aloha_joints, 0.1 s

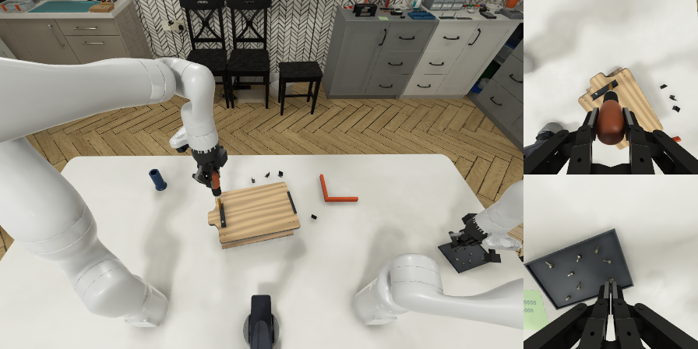R joints -107 69 -80 116 75 73 170, 237 -670 806, 0 0 -100, 8 100 0, 2. L joints 39 10 9 105 -2 66 -98, 364 143 1024, -1 0 -100, 93 -37 -1, 34. Camera -84 -1 1581, 63 -1 -77, -1 -100 0
[0.680, 0.167, 0.157, 1.826, -0.029, 1.156, -1.704, 0.40, -1.864, 1.205, -1.403, 2.032, 1.306, 1.266, 2.968, 0.02]

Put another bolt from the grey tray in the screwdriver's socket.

[0.681, 0.168, 0.155, 1.840, -0.030, 1.136, -1.705, 0.00, -1.864, 1.205, -1.403, 2.032, 1.306, 1.267, 2.968, 0.00]
